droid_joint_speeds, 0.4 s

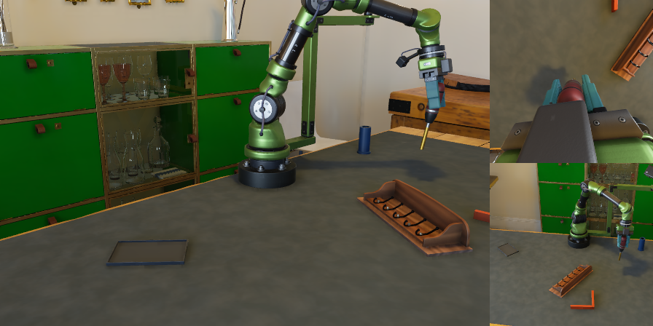R joints -27 19 26 88 -45 80 25, 343 308 230, 24 -3 -97, 17 -98 7, 38. Camera 920 -933 443, -71 65 -29, 68 74 0

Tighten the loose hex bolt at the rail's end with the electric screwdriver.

[0.21, -0.24, -0.31, 0.34, 0.02, -0.05, 0.72, 1.00]
